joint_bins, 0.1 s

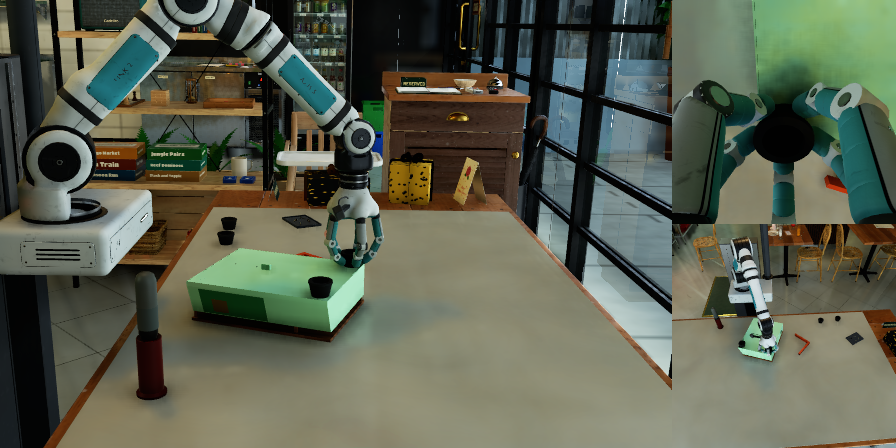R joints -19 34 100 0 46 -89, 580 176 106, 0 0 -100, -31 95 0, 34, tips 0 -26 145, 24 -8 145, 15 20 145, -15 20 146, -24 -9 145. Torso joints 634. Base. Camera 534 -1257 573, 1 96 -27, 100 0 2

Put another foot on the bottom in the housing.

128 128 128 128 128 128 62 128 126 129 130 127 129 130 129 129 126 129 129 126 128 129 128 128 128 128
